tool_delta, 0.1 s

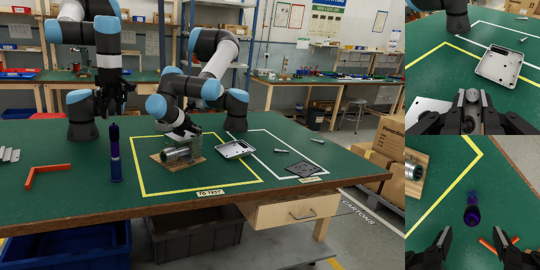R -287 281 889, 0 100 0, -45 0 -89, 58. L -1 407 1093, 51 54 66, 80 -1 -61, 19. Camera 544, 2 36 93, 100 -7 0

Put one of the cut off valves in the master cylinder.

L499501500500499500514
